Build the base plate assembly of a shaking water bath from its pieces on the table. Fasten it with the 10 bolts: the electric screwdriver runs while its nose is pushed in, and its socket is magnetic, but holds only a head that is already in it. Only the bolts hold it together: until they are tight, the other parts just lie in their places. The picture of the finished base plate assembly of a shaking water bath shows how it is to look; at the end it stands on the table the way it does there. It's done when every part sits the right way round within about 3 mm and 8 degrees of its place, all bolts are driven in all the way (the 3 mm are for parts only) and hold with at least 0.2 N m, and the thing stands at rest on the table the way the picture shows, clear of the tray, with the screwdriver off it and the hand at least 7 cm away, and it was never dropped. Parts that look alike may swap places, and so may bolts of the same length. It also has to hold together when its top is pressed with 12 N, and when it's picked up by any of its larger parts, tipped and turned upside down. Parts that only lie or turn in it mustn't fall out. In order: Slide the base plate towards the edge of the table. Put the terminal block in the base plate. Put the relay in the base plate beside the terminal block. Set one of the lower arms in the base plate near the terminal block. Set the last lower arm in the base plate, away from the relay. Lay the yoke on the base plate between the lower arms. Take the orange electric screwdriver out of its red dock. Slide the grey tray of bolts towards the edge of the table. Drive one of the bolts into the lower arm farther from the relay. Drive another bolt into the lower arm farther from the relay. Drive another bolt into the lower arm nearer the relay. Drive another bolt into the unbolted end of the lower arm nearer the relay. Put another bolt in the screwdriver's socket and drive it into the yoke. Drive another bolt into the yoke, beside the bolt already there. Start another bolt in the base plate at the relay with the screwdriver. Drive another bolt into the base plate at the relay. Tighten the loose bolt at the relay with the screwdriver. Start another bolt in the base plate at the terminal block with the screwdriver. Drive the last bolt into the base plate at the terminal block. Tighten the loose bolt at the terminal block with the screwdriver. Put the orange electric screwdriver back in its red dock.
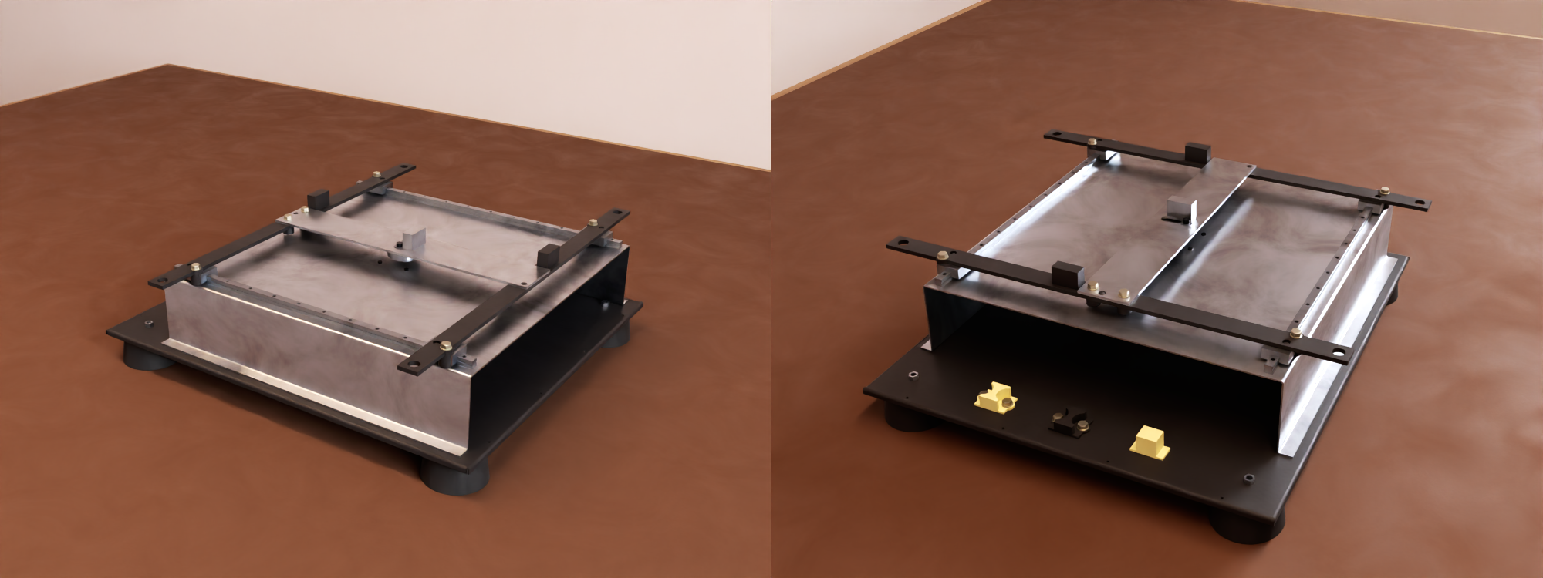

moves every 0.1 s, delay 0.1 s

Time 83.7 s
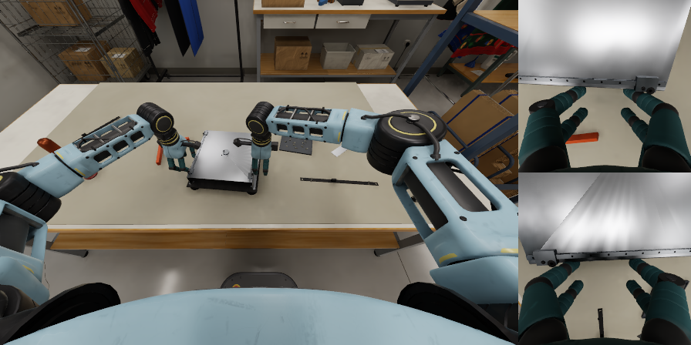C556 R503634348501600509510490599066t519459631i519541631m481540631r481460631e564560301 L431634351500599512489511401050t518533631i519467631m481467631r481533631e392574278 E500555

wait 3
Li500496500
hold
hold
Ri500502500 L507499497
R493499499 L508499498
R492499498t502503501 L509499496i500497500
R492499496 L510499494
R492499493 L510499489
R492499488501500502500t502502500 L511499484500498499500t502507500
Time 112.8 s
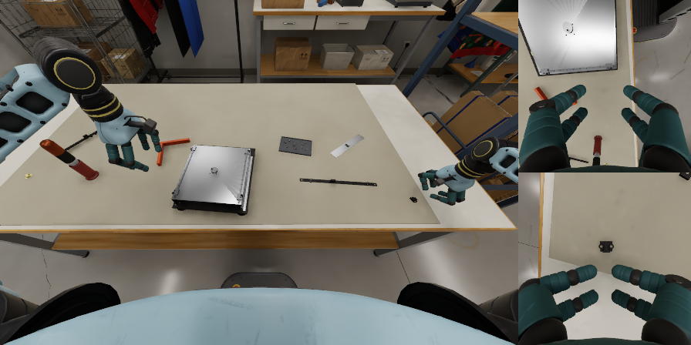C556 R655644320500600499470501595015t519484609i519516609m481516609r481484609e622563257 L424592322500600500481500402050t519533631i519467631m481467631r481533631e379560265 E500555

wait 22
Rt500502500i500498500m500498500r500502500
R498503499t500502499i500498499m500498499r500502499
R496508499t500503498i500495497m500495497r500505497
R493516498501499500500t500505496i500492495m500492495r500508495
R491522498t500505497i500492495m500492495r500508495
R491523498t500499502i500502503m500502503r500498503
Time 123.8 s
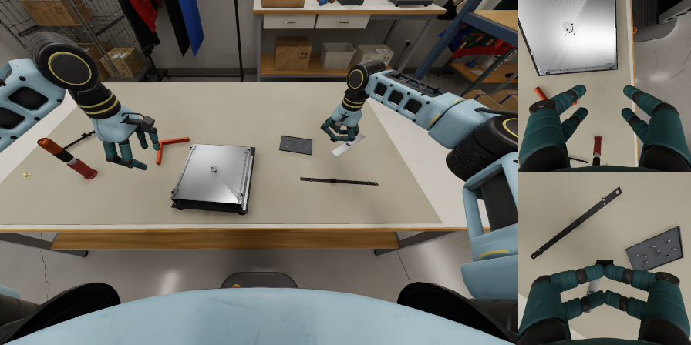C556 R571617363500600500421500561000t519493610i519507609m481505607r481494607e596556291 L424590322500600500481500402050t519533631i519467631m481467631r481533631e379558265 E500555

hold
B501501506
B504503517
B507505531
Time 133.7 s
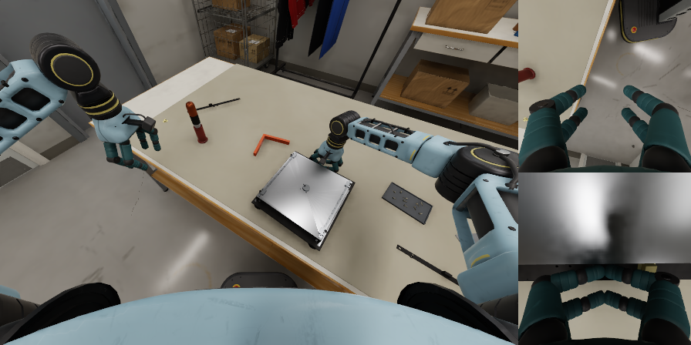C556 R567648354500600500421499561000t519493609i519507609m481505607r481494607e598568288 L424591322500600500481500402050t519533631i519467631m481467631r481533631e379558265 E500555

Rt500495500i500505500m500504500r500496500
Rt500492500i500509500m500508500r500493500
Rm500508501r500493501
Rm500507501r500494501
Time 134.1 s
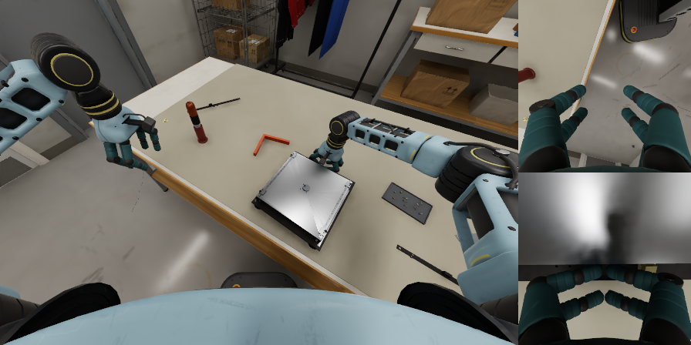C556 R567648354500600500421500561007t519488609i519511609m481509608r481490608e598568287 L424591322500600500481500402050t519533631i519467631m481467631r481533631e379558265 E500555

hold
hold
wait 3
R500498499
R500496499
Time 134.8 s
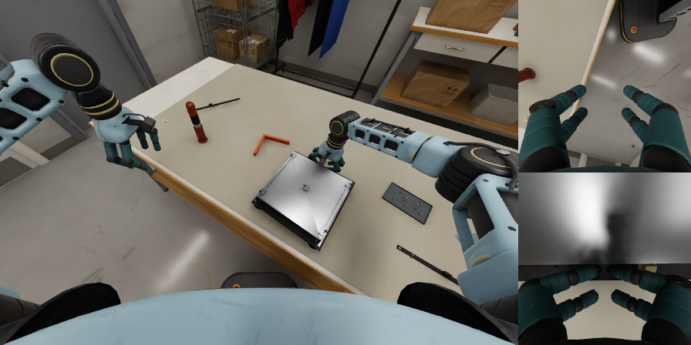C556 R567648354500600500421500561016t519484609i519516609m481516609r481484609e598568288 L424591322500600500481500402050t519533631i519467631m481467631r481533631e379558265 E500555

R502492502
R505487506
R510484512
R515484517
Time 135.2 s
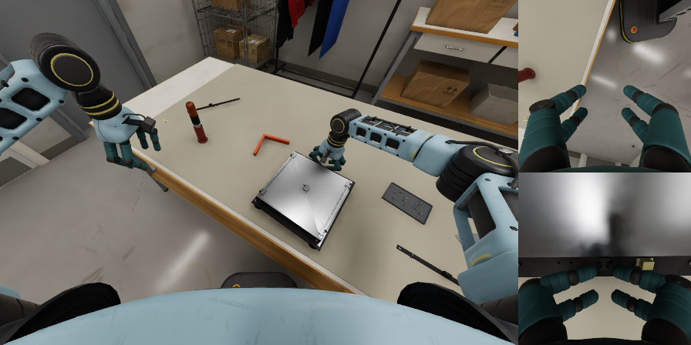C556 R567646355500600501421499561016t519484609i519516609m481516609r481484609e598568288 L424591322500600500481500402050t519533631i519467631m481467631r481533631e379558265 E500555

R517486519
R515489517
R511492512
R506495506
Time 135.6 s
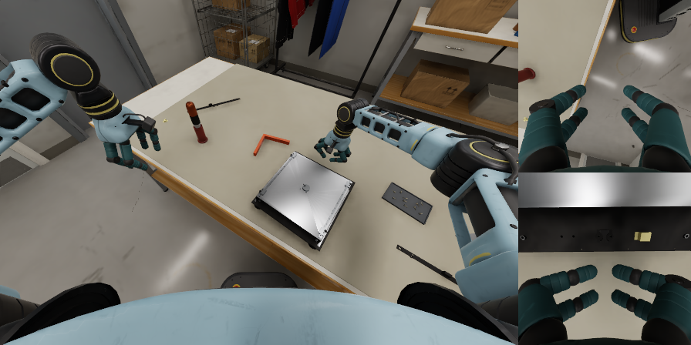C556 R573641361499600500421500562016t519484609i519516609m481516609r481484609e595566290 L424591322500600500481500402050t519533631i519467631m481467631r481533631e379558265 E500555

hold
hold
hold
hold
hold
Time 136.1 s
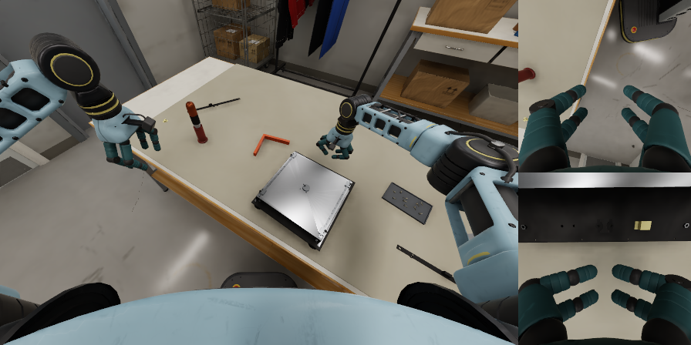C556 R574640362500600500421500561016t519484609i519516609m481516609r481484609e594566290 L424591322500600500481500402050t519533631i519467631m481467631r481533631e379558265 E500555

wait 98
R500496499
R500491498
R500483498
R500475497
R499467497
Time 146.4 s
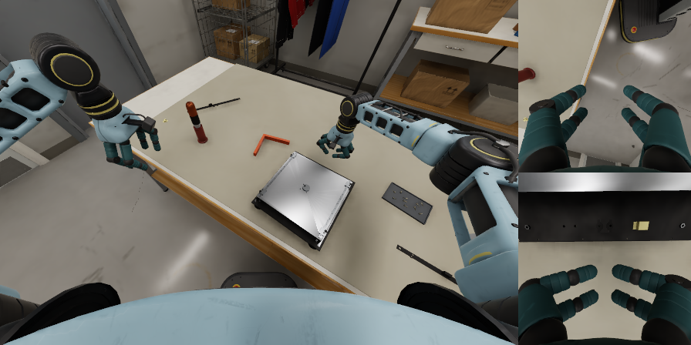C556 R574637362500600501421500562016t519484609i519516609m481516609r481484609e595565290 L424591322500600500481500402050t519533631i519467631m481467631r481533631e379558265 E500555

R498462497500501500500e504482500
R495460497499504500500 Le501502502
R490459495499509500500
R482459491499518500500
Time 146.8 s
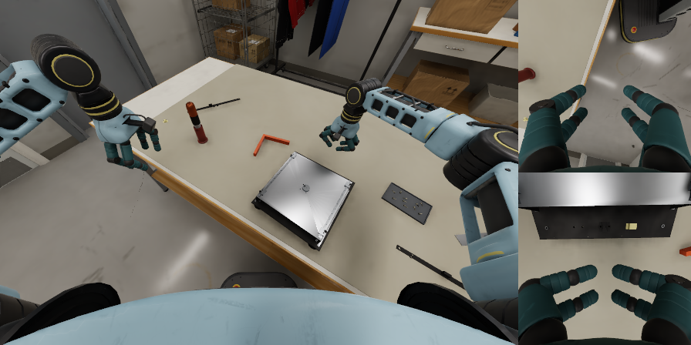C556 R573626362500600501422499563016t519484609i519516609m481516609r481484609e598560289 L424591322500600500481500402050t519533631i519467631m481467631r481533631e379558265 E500555

R474458488500527500500e500482501
R468460484500535500500
R465462482500539500500
R463464480499541500500
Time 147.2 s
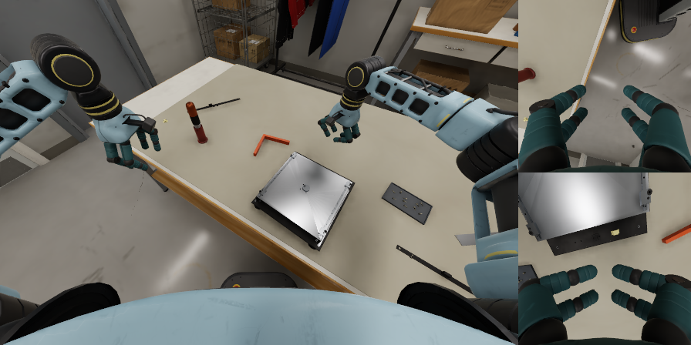C556 R565612358500600501442499582016t519484609i519516609m481516609r481484609e599554289 L424591322500600500481500402050t519533631i519467631m481467631r481533631e379558265 E500555

R463464481499540501500e491484505
R465466483499538501500
R468470485499533501500
R476478489499524500500
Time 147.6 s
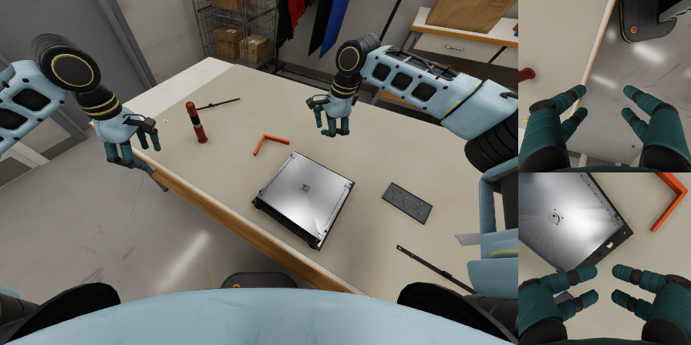C556 R553598353500600501486499599016t519484609i519516609m481516609r481484609e597548290 L424590322500600500481500402050t519533631i519467631m481467631r481533631e379558265 E500555

R485486492499515500500
R493493496500508500500
hold
hold
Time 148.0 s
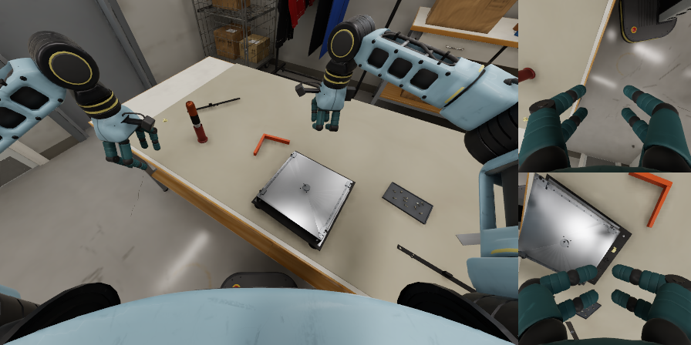C556 R546592350501600500510500600016t519484609i519516609m481516609r481484609e594545291 L425590322500600500481500402050t519533631i519467631m481467631r481533631e380558265 E500555

hold
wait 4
B502502501
B506509503
B513518505
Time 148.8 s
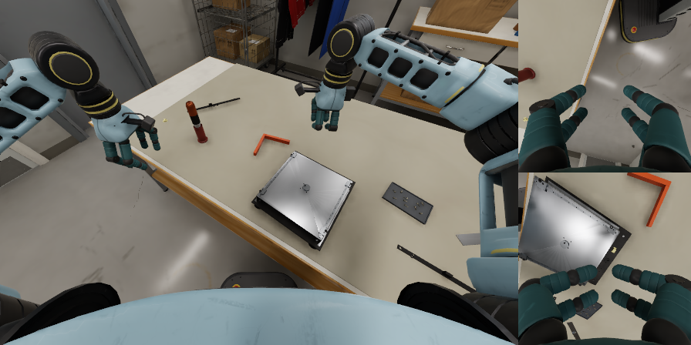C556 R546592350500600500511500599016t519484609i519516609m481516609r481484609e594545291 L424590322499600500481500402050t519533631i519467631m481467631r481533631e379558265 E500555

B520528508
B526536511
B531544513
B535550514
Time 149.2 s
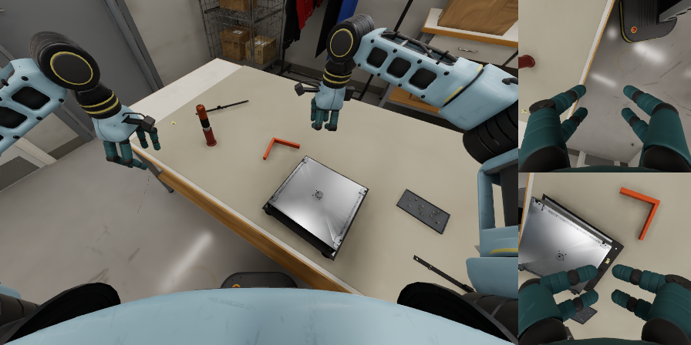C556 R545592350500600500511500599016t519484609i519516609m481516609r481484609e593545292 L424590323499600500481500402050t519533631i519467631m481467631r481533631e378558266 E500555

B538553516
B539555517
B538555516
B537554515
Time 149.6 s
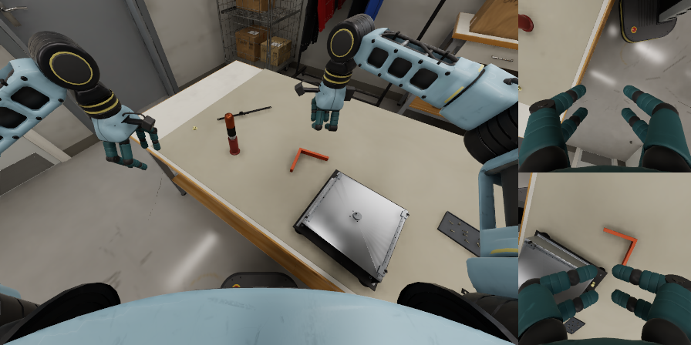C556 R546592350500600500511500599016t519484609i519516609m481516609r481484609e591545293 L424590322500600500481500402050t519533631i519467631m481467631r481533631e376558266 E500555

B535550515
B531544514
B526537511
B521529508
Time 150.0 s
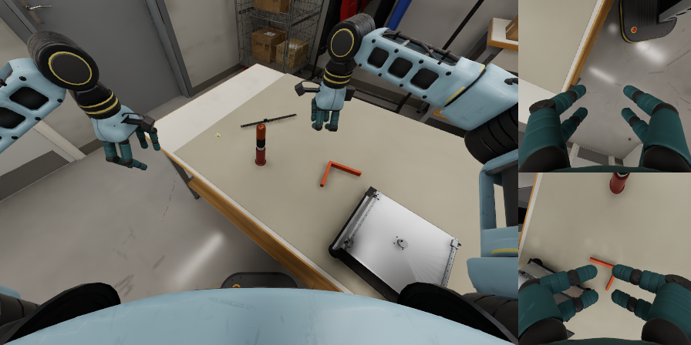C556 R546592350501600500511500599016t519484609i519516609m481516609r481484609e595545290 L425590322500600500481500402050t519533631i519467631m481467631r481533631e380558264 E500555

B515520506
B507510503
B504505502
B508509503
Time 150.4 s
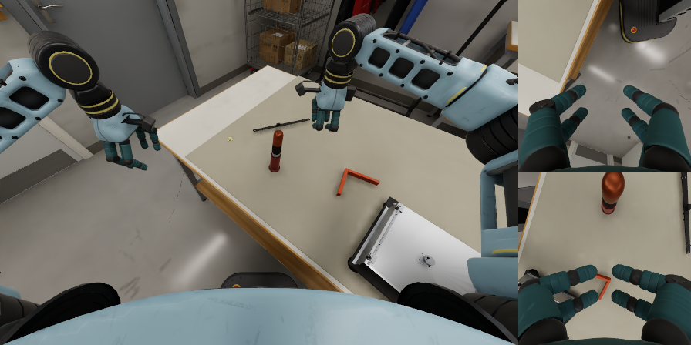C556 R547592349501600500511500599016t519484609i519516609m481516609r481484609e596545290 L425590322500600500481500402050t519533631i519467631m481467631r481533631e381558264 E500555

B517518506
B525527510
B532535513
B537541515
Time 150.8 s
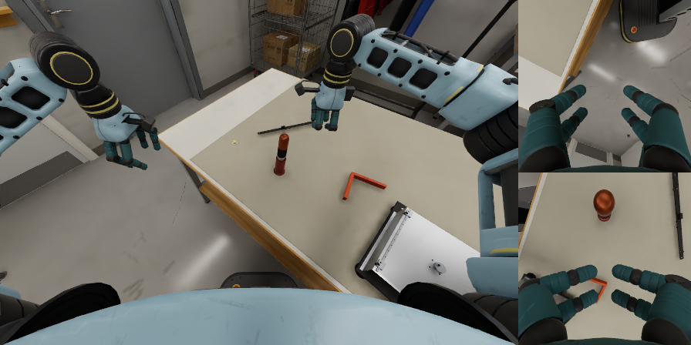C555 R545592351500600500511500599016t519484609i519516609m481516609r481484609e592546293 L424590323499600500481500402050t519533631i519467631m481467631r481533631e378558267 E500555

B541546516
B544549517
B545550518
B545550518
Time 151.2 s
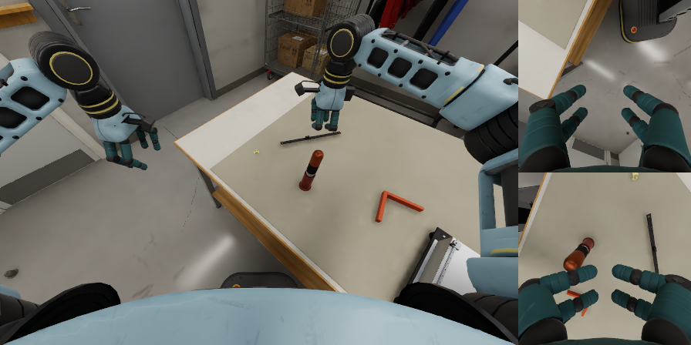C556 R546592350500600500511500599016t519484609i519516609m481516609r481484609e594545291 L424590322499600500481500402050t519533631i519467631m481467631r481533631e379558265 E500555

B542548517
B539543515
B534537514
B528531511
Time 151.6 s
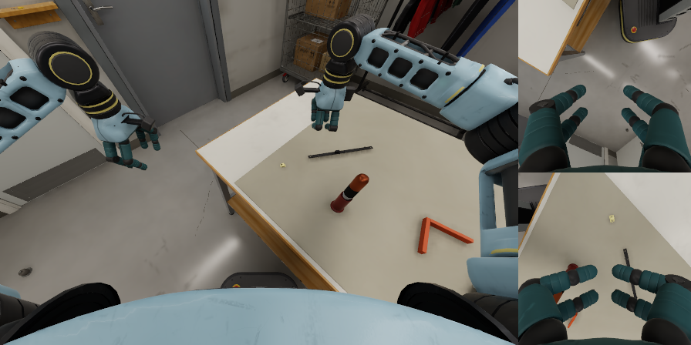C556 R546592349501600500511500599016t519484609i519516609m481516609r481484609e593545292 L425590322500600500481500402050t519533631i519467631m481467631r481533631e378558265 E500555

B520523508
B512513505
hold
hold
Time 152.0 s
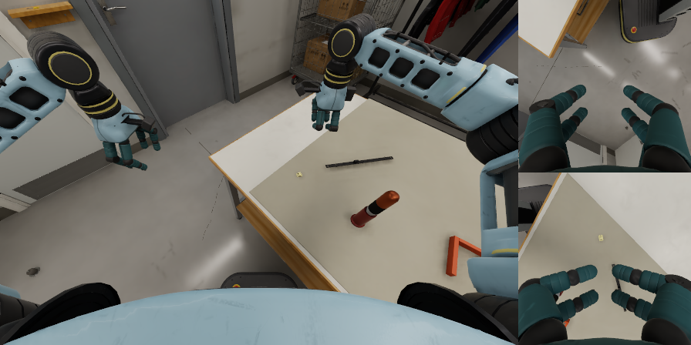C556 R547592349501600500511500599016t519484609i519516609m481516609r481484609e596545290 L425590322500600500481500402050t519533631i519467631m481467631r481533631e381558264 E500555

hold
hold
hold
hold
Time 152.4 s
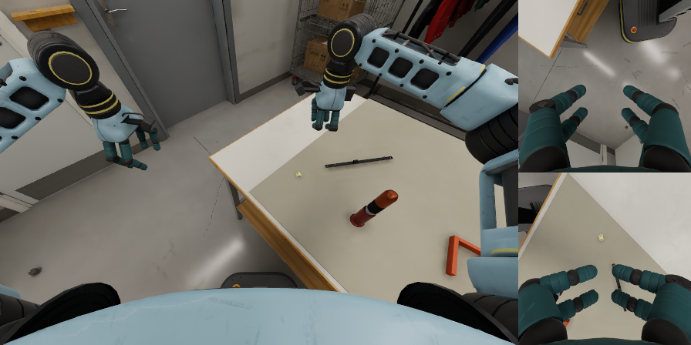C556 R546592350500600500511500599016t519484609i519516609m481516609r481484609e594545291 L424590322499600500481500402050t519533631i519467631m481467631r481533631e379558265 E500555

hold
hold
hold
hold
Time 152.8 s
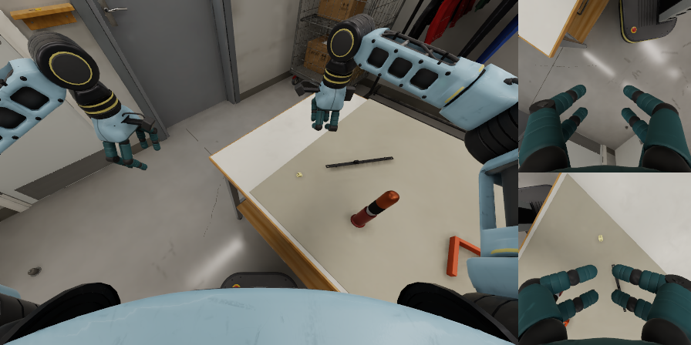C556 R546592350500600500511500599016t519484609i519516609m481516609r481484609e594545291 L424590322500600500481500402050t519533631i519467631m481467631r481533631e379558265 E500555

hold
hold
hold
hold
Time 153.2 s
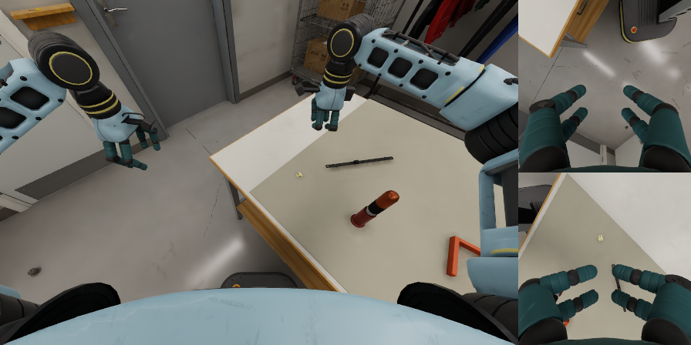C556 R546592350500600500511500599016t519484609i519516609m481516609r481484609e594545291 L425590322500600500481500402050t519533631i519467631m481467631r481533631e379558265 E500555

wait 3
R501500499
R501504500
R502509500
R501519500
R501528500
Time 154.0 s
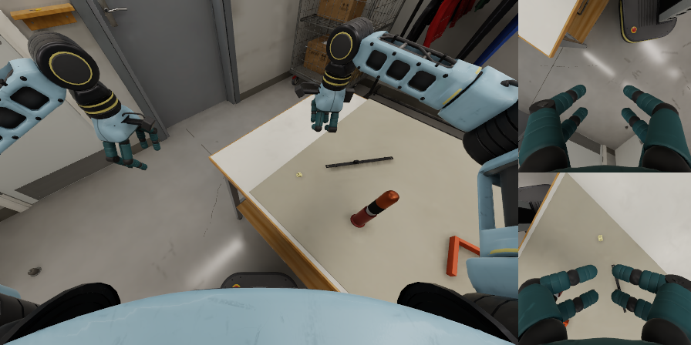C556 R546594350501600500511500599016t519484609i519516609m481516609r481484609e594546291 L425590322500600500481500402050t519533631i519467631m481467631r481533631e379558265 E500555

R501539500
R502546500
R503552499
R504554500e500520500
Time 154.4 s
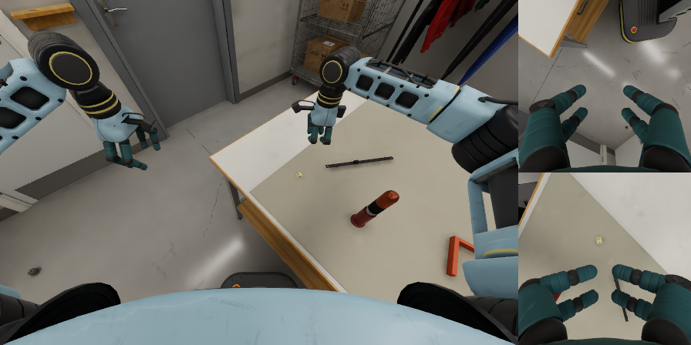C556 R546610351501600500511500599016t519484609i519516609m481516609r481484609e595553291 L425590322500600500481500402050t519533631i519467631m481467631r481533631e379558265 E500555

R504555500
R503554500
R502548500
R502540499501500501500
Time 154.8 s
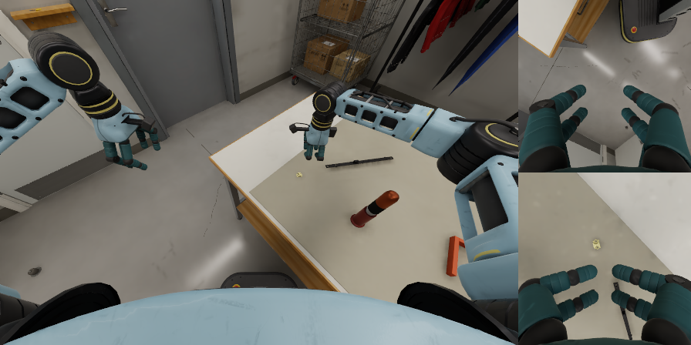C556 R547627351501600499511500599016t519484609i519516609m481516609r481484609e594559292 L425590322500600500481500402050t519533631i519467631m481467631r481533631e379558265 E500555

R501529499
R501519499
R501510499
hold
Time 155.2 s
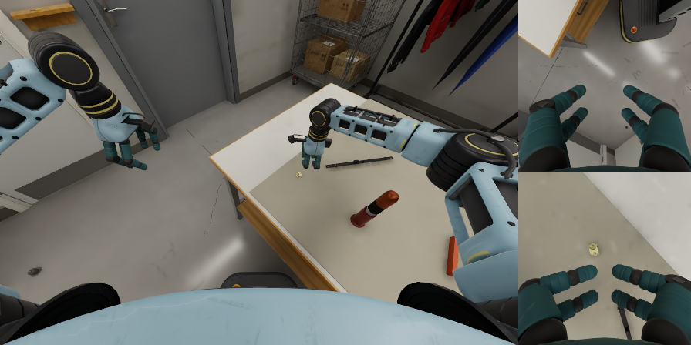C556 R548637351500600500511500599016t519484609i519516609m481516609r481484609e593564292 L425590322500600500481500402050t519533631i519467631m481467631r481533631e379558265 E500555

hold
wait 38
Rt500501500i500498500m500499500r500501500
R500500499500503500500t500501499i500497498m500498499r500502499
R499502497500509500500t500503498i500495497m500495497r500505497
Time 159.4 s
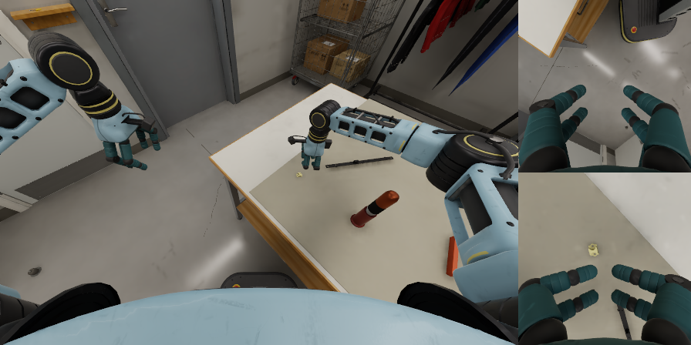C556 R548638351500600500511500599015t519485609i519515609m481516609r481485609e593565292 L425590322500600500481500402050t519533631i519467631m481467631r481533631e379558265 E500555

R497505494500519500500t500505497i500492495m500492495r500508495e499500501
R495509490500530500500t500505497i500492495m500492495r500508495
R495511489500539500500t500504498m500494497r500506497
R494514488500545500500t500497503i500505504m500504504r500495504
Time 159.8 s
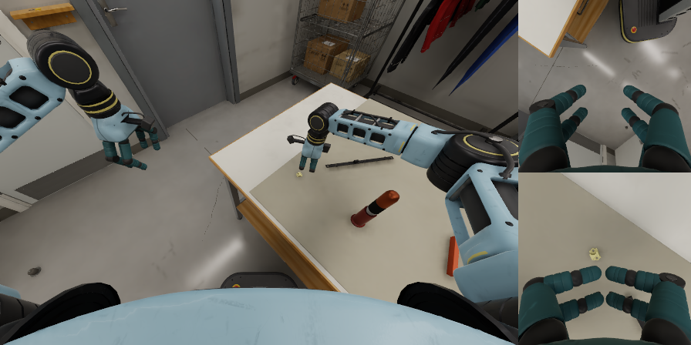C556 R547639349500600500535500594002t519490606i519508605m481508604r481492605e593564292 L424590322500600500481500402050t519533631i519467631m481467631r481533631e379558265 E500555

R494515488500548500500m500506505
R493515488500549500500r500494504e498507499
R494515488500548500500t500499501
R494514490501545500500
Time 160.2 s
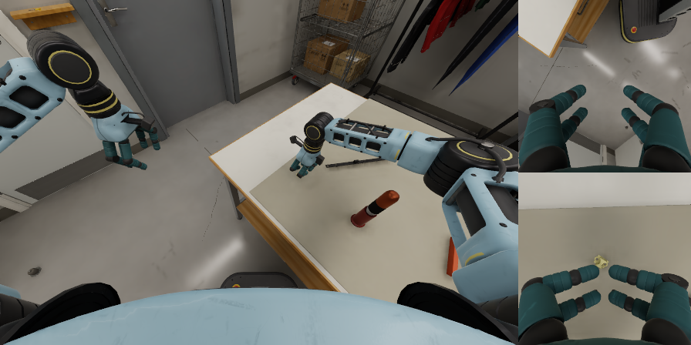C556 R544646345500600500584500554011t519486609i519513609m481513609r481487609e593568291 L425590322500600500481500402050t519533631i519467631m481467631r481533631e379558265 E500555

R495514491501540500500
R495514491500534500500
R497513492500524500500
R499512494500514500500
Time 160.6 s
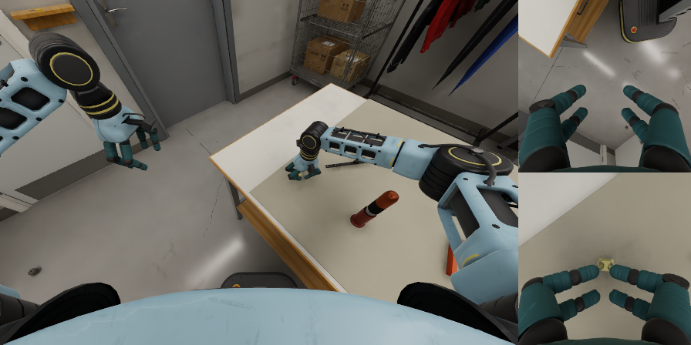C556 R542651343501600500599499517011t519486609i519513609m481513609r481487609e593571290 L425590322500600500481500402050t519533631i519467631m481467631r481533631e379558265 E500555

R501509497
R501507498
hold
Rt500501500i500499500m500499500r500501500
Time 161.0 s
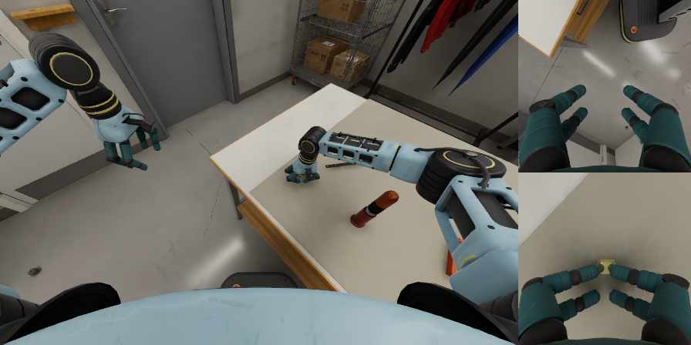C556 R542654342501600500600499508011t519486609i519513609m481513609r481487609e592573290 L425590322500600500481500402050t519533631i519467631m481467631r481533631e379558265 E500555

Rt500505500i500495500m500495500r500505500
hold
Rt500505500i500495500m500495500r500505500
Rt500505500i500495500m500495500r500505500
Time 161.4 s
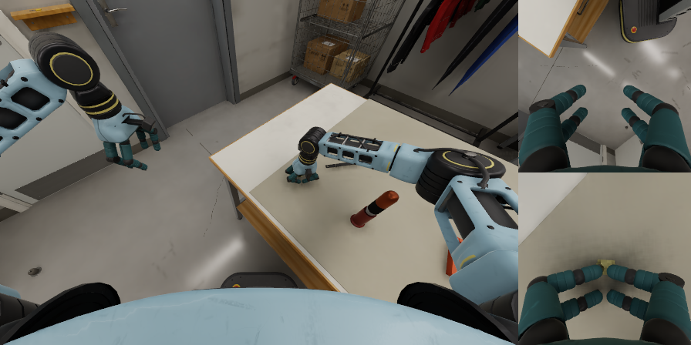C556 R542654342501600500600499509002t519491609i519509609m481509609r481491609e592573290 L425590322500600500481500402050t519533631i519467631m481467631r481533631e379558265 E500555

Rt500505500i500495500m500495500r500505500
Rt500501499i500498499m500498499r500501499
Rt500502497i500496496m500497497r500503497
Ri500495495m500497496r500503496
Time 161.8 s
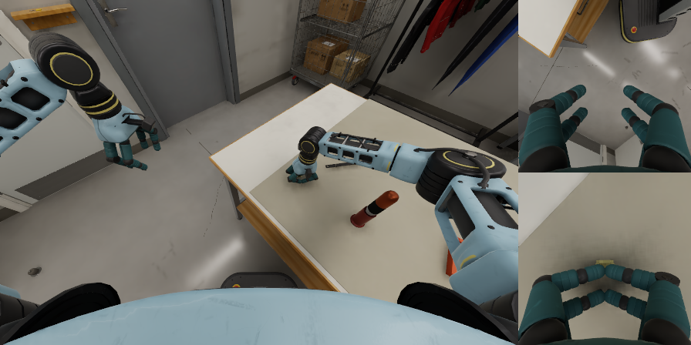C556 R542654342501600500600499509000t519493610i519508610m481506609r481493609e593573290 L425590322500600500481500402050t519533631i519467631m481467631r481533631e379558265 E500555

Rt500505497i500493495m500494496r500506496
Ri500492495m500494496r500506496
Rt500506497m500493496r500507496
Rt500506496i500491494
Ri500490493m500493495r500507495
Rt500507495m500492494r500508494
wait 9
R501499500
R501498500
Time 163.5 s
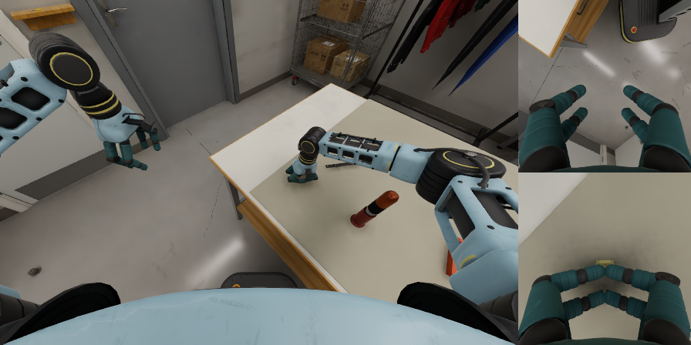C556 R542654342501600500600499509000t519493609i519508610m481505608r481494608e593573290 L425590322500600500481500402050t519533631i519467631m481467631r481533631e379558265 E500555

R501492500e501494502
R502484500i500489492r500508495
R502474499
R501465499
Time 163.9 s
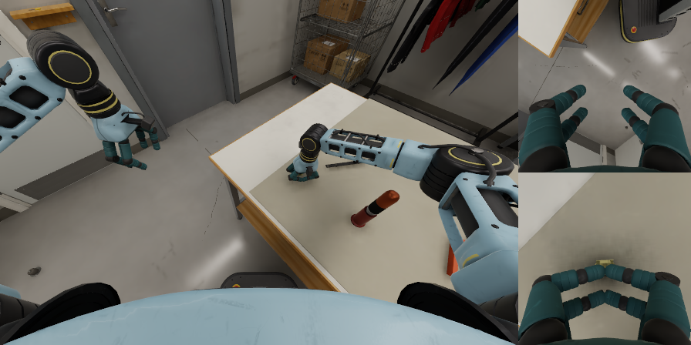C556 R543650342501600500600499509000t519493609i519508610m481505608r481494608e593570290 L424590322500600500481500402050t519533631i519467631m481467631r481533631e379558265 E500555

R500466499
R500473500
R500484500
R500492500
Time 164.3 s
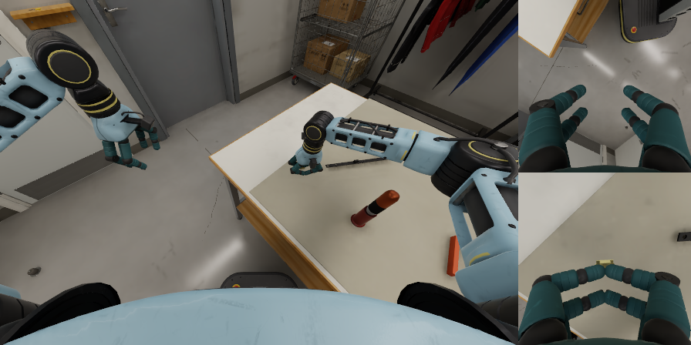C556 R543639342501600501600499509000t519493609i519508610m481505608r481494608e596566290 L425590322500600500481500402050t519533631i519467631m481467631r481533631e379558265 E500555

hold
Ri500489491
Rt500506496
hold
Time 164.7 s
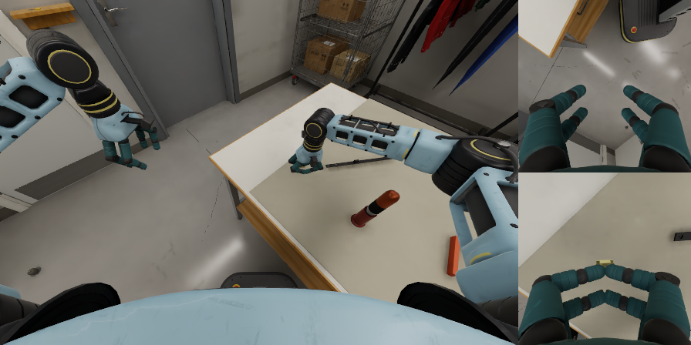C556 R543638342501600500600499509000t519493609i519508610m481505608r481494608e596565290 L425590322500600500481500402050t519533631i519467631m481467631r481533631e379558265 E500555

hold
hold
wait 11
R502497499500499500500
R504493498500497500500
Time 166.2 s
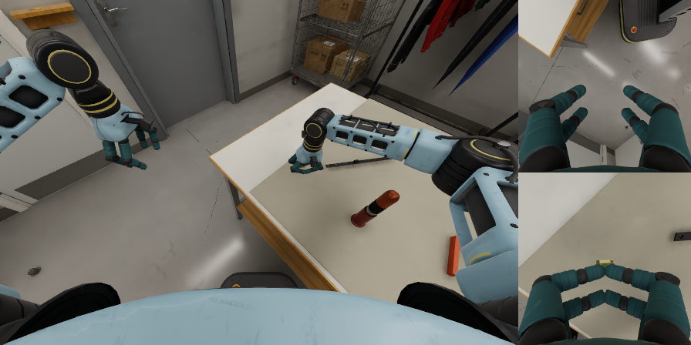C556 R543638342501600500600499509000t519493609i519508610m481505608r481494608e596565290 L425590322500600500481500402050t519533631i519467631m481467631r481533631e379558265 E500555

R508483498500494500500
R514473498500490500500e511486494
R520461498500485500500
R524452497500481500500
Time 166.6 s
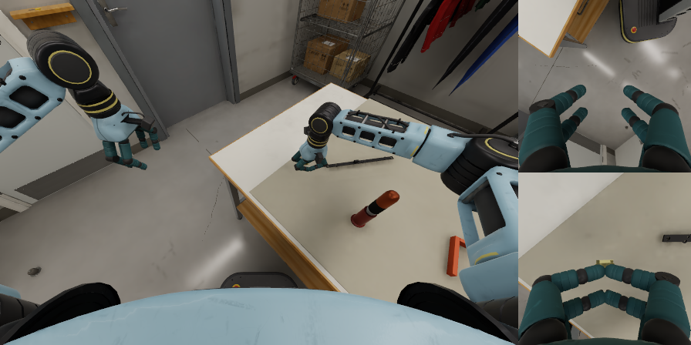C556 R547631342501600500598499519000t519493610i519508610m481505608r481494608e600562288 L425591322500600500481500402050t519533631i519467631m481467631r481533631e379558265 E500555

R527447496500479500500
R529446495499478500500
R530447495499478500500
R530446495499477500500
